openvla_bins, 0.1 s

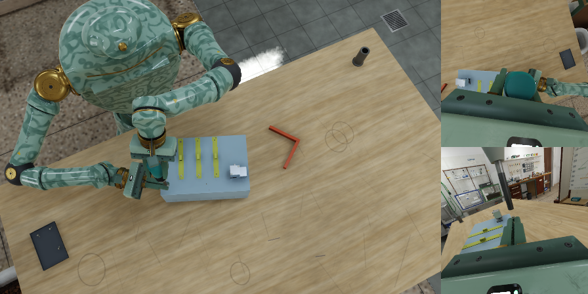R -178 124 1180, 99 17 -4, -17 94 -31, 2. L -173 71 1002, -3 72 69, -100 -8 4, 33. Base. Camera 1384, 0 -32 -95

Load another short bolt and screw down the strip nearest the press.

128 128 128 128 128 128 11 129 129 130 128 128 128 1 128 128 128
